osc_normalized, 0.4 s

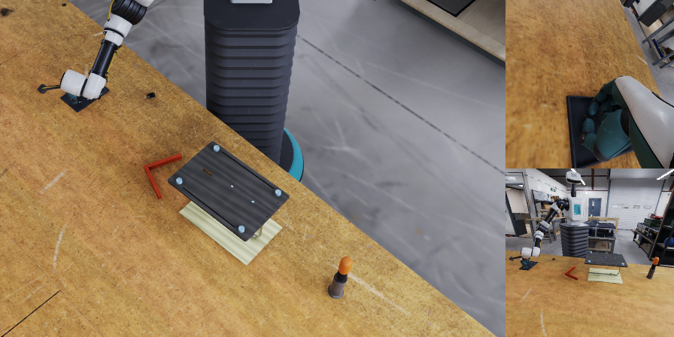R 141 -634 0, -2 -1 -100, -97 -24 2, 1, tips 18 35 106, 18 59 108, 6 44 74, -10 40 66, -21 39 60. Base. Camera 1661 -144 1703, -58 7 -81, 5 100 5

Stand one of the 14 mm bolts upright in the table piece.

[0.002, -0.001, -0.015, 0.000, 0.000, 0.000, 0.98, 0.000, 0.000, 0.000, 0.000, -0.006, -0.001, 0.000, 0.000, 0.000, 0.000, 0.000, 0.000, 0.000, 0.000, 0.000, 0.000, 0.000, 0.000]
